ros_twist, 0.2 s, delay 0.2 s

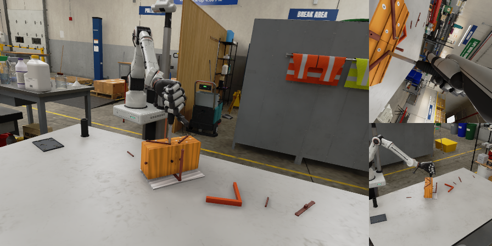R 542 663 297, 88 35 -33, -36 93 4, 0, tips 91 136 113, 31 52 99, 7 51 78, -17 53 69, -42 61 68. Base. Camera 1132 1136 503, -80 -52 -30, -56 82 10

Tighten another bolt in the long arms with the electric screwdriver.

twist: {linear: {x: 0.000, y: 0.000, z: 0.000}, angular: {x: 0.00, y: 0.00, z: 0.00}}
gripper: {position: 0.000}
thumb: {thumb_x: 0.000, thumb_y: 0.000, thumb_z: 0.000}
index: {index_x: 0.002, index_y: -0.004, index_z: -0.007}
middle: {middle_x: 0.000, middle_y: 0.000, middle_z: 0.000}
ring: {ring_x: 0.000, ring_y: 0.000, ring_z: 0.000}
little: {little_x: 0.000, little_y: 0.000, little_z: 0.000}
cmd_vel: {linear: {x: 0.000, y: 0.000}, angular: {z: 0.00}}
